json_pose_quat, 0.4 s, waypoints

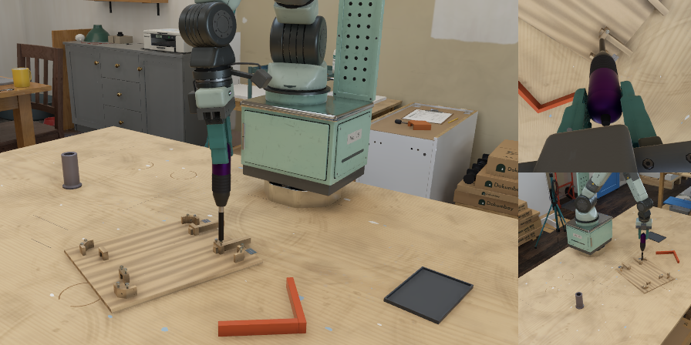R 388 50 210, -5 10 -99, -89 -46 0, 34. Camera 1094 614 485, -78 -53 -33, -57 82 2
{"arm": {"position": [0.388, 0.050, 0.210], "rotation": [0.027, -0.853, 0.518, 0.048], "gripper": 0.034}}

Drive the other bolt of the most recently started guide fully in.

{"arm": {"position": [0.388, 0.050, 0.205], "gripper": 0.000}}
